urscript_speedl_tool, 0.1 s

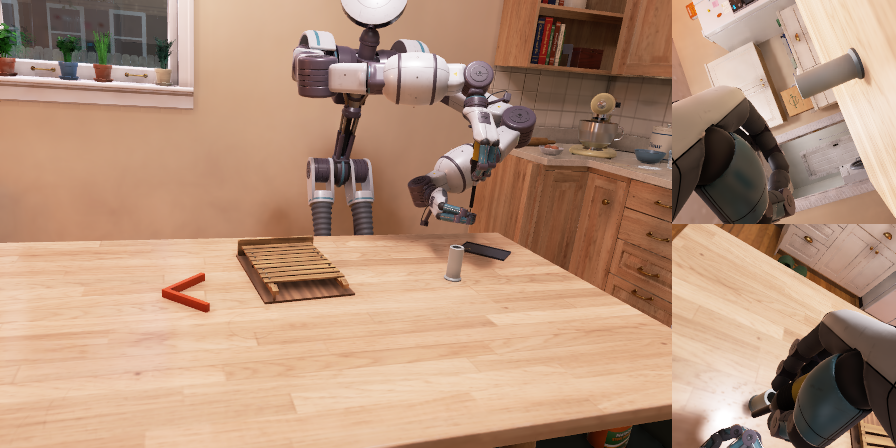R 407 249 1430, -4 99 16, 7 16 -98, 21, tips 22 39 152, 33 79 154, 9 81 154. L 434 400 1468, 84 10 -53, 52 16 84, 0, tips 24 -50 133, 28 -65 135, 9 -54 87. Base. Camera 539, 2 29 96, 100 -8 0

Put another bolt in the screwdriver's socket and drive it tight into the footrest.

speedl(in_tool([-0.201, 0.083, -0.013, 0.12, 0.08, -0.21]), a=5) # right
rq_move(242) # right
set_thumb([0.000, 0.000, 0.000]) # right
set_index([0.000, 0.000, 0.000]) # right
set_middle([0.000, 0.000, 0.000]) # right
speedl(in_tool([0.010, 0.039, 0.006, -0.29, 0.48, 0.30]), a=5) # left
rq_move(255) # left
set_thumb([0.000, 0.000, 0.000]) # left
set_index([0.000, 0.000, 0.000]) # left
set_middle([0.000, 0.000, 0.000]) # left
set_base([0.000, 0.000, 0.00])
